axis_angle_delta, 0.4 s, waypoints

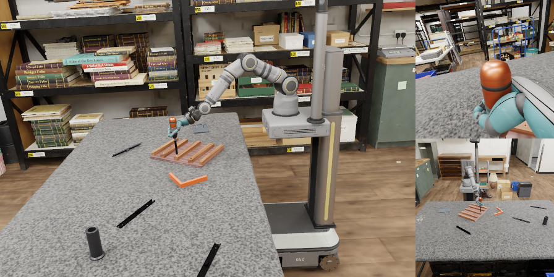R 665 252 152, 40 70 -59, 87 -50 0, 0, tips 13 31 101, 17 39 104, 3 36 101. Base. Camera 423 1842 743, 4 -93 -36, -100 -2 -6

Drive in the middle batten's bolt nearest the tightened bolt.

position: 0.0 0.0 -0.2; rotation: -0.79 0.62 -0.02 0.2; thumb: 0.3 1.5 -0.5; index: -0.2 -1.8 -1.0; middle: 0.1 -0.2 -0.1
